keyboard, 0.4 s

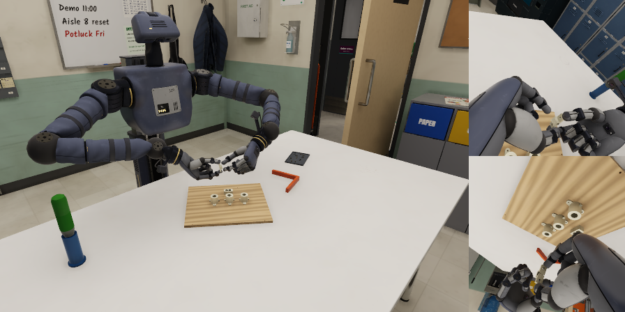R -62 445 908, 99 -12 8, 11 98 19, 15, tips 15 27 124, 15 69 125, 6 44 65, -10 42 58, -22 41 52. L -32 440 907, -91 42 -8, -16 -17 97, 13, tips 15 -27 124, 15 -67 125, 6 -43 74, -10 -41 66, -21 -39 60. Camera 624, 0 41 91, 100 0 0

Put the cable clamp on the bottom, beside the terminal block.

R> x15 L> a8 f3 s1
